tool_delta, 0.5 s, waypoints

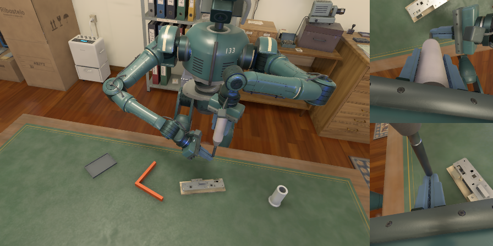R 144 706 561, 80 58 -14, -17 0 -98, 2. L 159 535 557, -3 100 -2, -82 -2 57, 37. Base. Camera 796, 4 68 73, 100 -6 0

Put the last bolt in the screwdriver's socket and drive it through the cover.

R501500501500500500498 L500500499500500500490 B500500500
